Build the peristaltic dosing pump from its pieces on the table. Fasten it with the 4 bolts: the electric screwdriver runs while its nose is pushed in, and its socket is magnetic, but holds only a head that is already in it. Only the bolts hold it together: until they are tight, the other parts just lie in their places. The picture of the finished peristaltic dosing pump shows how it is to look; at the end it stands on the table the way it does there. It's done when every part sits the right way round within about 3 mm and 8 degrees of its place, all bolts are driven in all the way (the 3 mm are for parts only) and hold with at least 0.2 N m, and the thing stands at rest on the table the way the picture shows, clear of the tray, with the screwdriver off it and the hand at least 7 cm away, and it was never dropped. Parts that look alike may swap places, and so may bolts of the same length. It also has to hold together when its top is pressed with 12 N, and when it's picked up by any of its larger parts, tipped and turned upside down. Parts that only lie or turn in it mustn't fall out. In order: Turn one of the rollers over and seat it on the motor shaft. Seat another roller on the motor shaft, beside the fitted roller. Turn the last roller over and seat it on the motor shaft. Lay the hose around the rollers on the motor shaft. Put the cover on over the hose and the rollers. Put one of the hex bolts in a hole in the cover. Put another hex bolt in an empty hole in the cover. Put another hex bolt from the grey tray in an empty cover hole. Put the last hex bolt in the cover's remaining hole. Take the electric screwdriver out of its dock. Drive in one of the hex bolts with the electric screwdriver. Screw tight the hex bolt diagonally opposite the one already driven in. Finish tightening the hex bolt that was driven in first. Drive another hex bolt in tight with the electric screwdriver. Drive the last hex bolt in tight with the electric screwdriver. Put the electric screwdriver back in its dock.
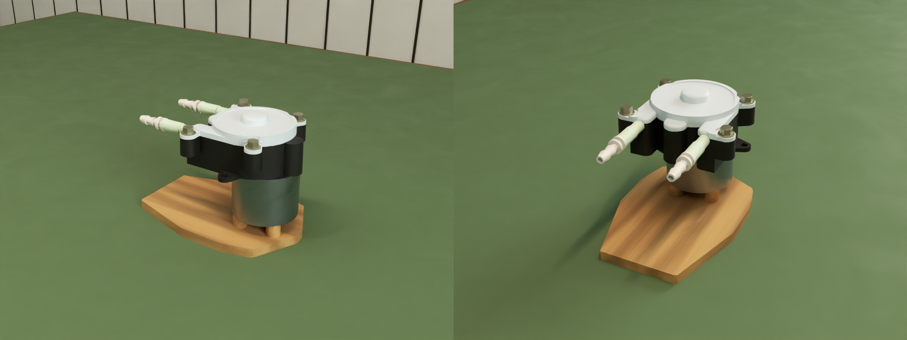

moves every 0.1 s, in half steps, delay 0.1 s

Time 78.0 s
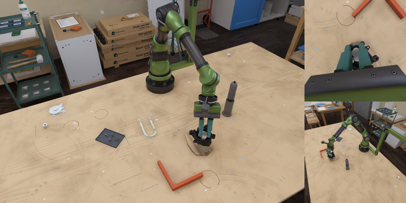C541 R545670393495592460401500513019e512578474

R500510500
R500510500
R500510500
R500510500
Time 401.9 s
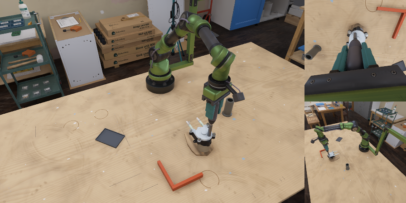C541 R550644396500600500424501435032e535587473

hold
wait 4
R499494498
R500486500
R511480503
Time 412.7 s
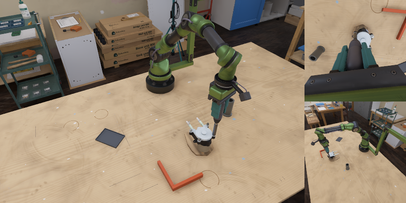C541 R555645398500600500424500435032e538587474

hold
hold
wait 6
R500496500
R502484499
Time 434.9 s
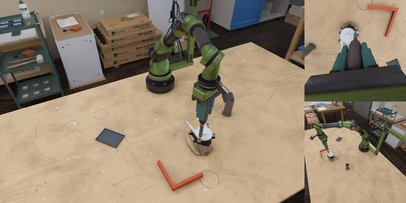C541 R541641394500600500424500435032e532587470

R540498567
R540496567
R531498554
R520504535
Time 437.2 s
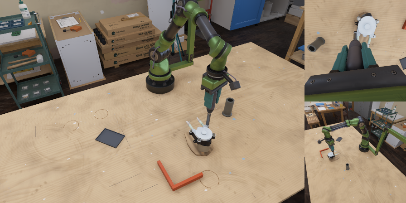C541 R551644411500600500424501435032e533577486

hold
R500510500
hold
R500510500
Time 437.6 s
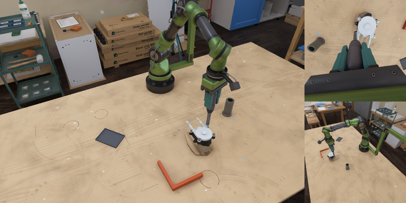C541 R551645411500600500424501435032e534577486

R501510502
hold
R501510502
R500510500
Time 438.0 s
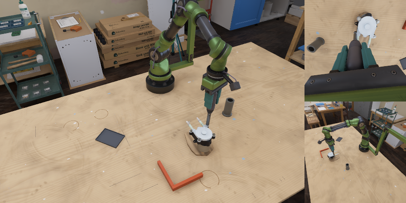C541 R552645412500600500424500435032e534577487

R500512500
hold
hold
R497512499
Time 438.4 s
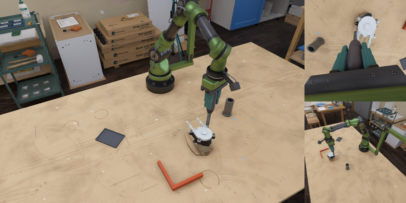C541 R552645412500600500424500435032e534577486

R498512497
R498512497
hold
hold
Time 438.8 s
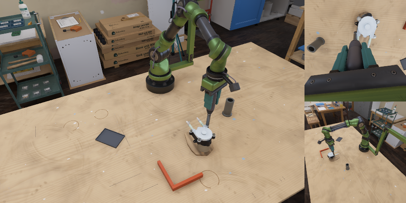C541 R551645411501600501424501435032e534578486

R499512498
hold
R499512498
R497514499
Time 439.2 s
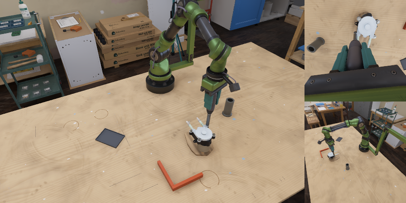C541 R551646411501600501424501435032e534578486

hold
hold
R499514498
hold
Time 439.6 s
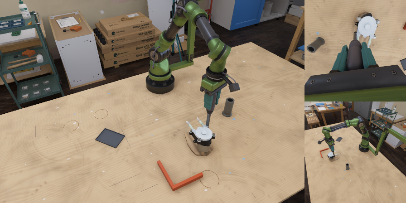C541 R551646411501600501424501435032e534578486

R499514498
hold
R499516498
hold
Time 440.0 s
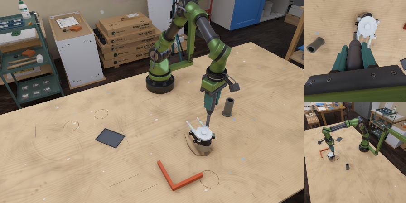C541 R551646411501600501424501435032e534578486

hold
hold
hold
hold
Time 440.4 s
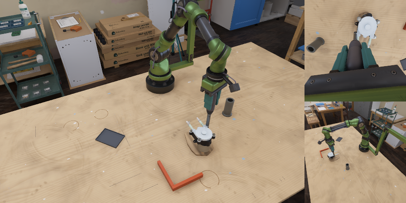C541 R551646411501600501424501435032e534578486

hold
hold
hold
hold
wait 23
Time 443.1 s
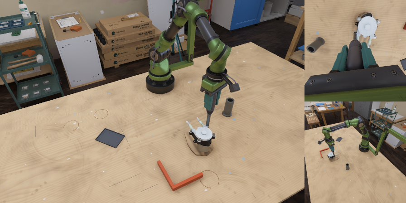C541 R551646411501600501424501435032e534578486

hold
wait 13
R497512499
R497500499
R497488499
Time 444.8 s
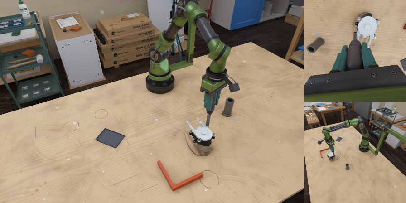C541 R551646411501600501424501435032e534578486

R499482498
R500474500
R504472507
R517478520
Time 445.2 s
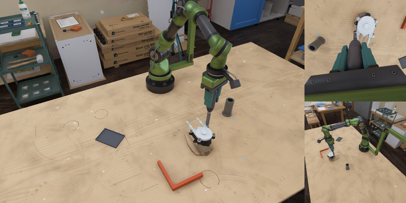C541 R551642411500600500424500435032e533577486

R533484538
R548490555
R560494566
R564498573
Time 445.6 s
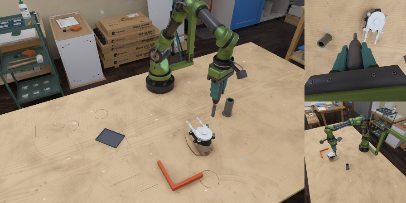C541 R560639421500600500424500435032e533575492

R565500575
R564500573
R563500574
R561500571
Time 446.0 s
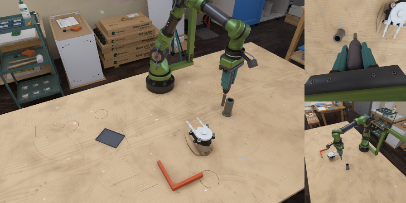C541 R574639437500600500424500435032e532572501

R554504563
R542506549
R527510532
R515510517
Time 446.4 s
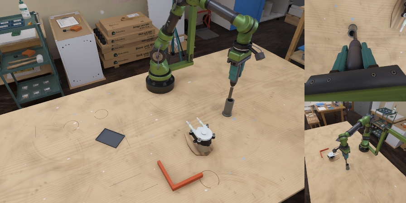C541 R584640450500600500424500435032e532571506

hold
hold
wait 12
R500500500
R501508502
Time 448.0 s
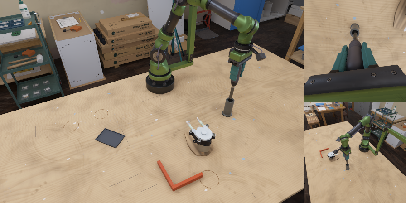C541 R586642451500600500424500435032e533571507

R499518503
R499532503
R501544502
R500548500
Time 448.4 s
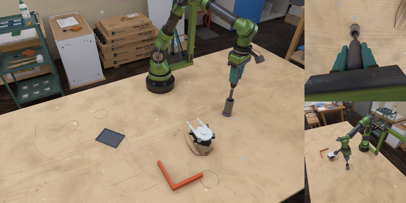C541 R586646451500600500424500435032e534572507

R500550500
R500546500
R500540500
R500532500
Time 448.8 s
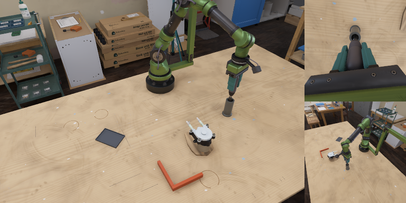C541 R586657451500600500424500435032e537573506

R500524500
R499518498
R499516498
R500516500
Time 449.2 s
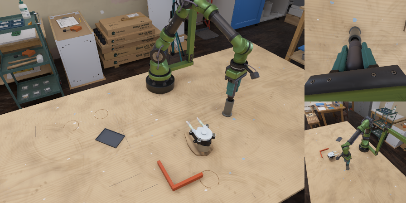C541 R586663451500600500424500435032e539574505

R501514502
R500508500
R498504501
hold
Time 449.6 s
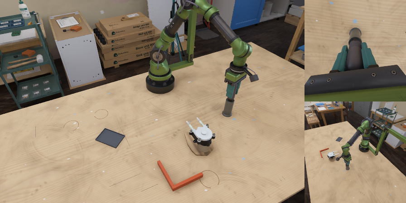C541 R586666451501600500424501435032e540575504

hold
hold
R497502502501500502514
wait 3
R500500500500500500504
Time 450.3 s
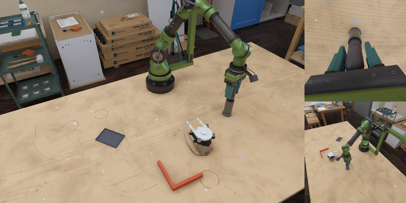C541 R586666451500600500424501435046e540575504

R502488499
R500472500500500500508
R500450500
R499432498500500500509
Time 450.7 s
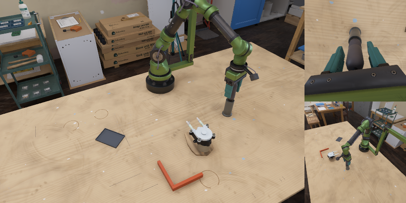C541 R586663451500600500424501435058e539574505

R499422498
R499422498500500500503
R499438498
R500458500
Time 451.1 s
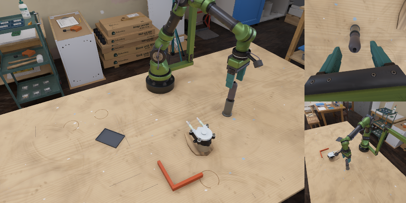C541 R586647451501600500424501435070e534572506

R500478500
hold
hold
hold
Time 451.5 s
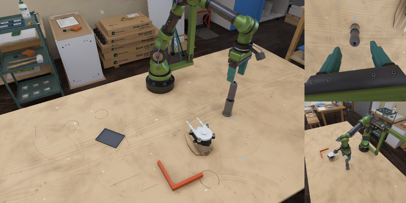C541 R585641451501600500424501435070e533571507

hold
hold
hold
hold
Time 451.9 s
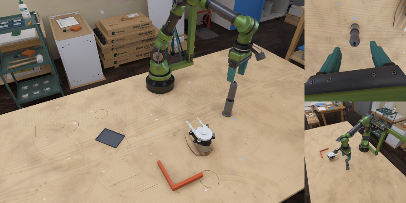C541 R585642451501600500424501435070e533571507

hold
hold
hold
hold
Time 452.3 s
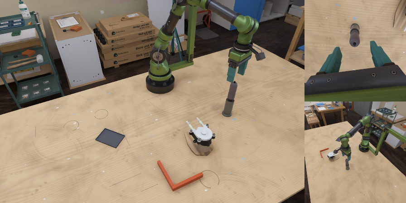C541 R585642451501600500424501435070e533571507

done
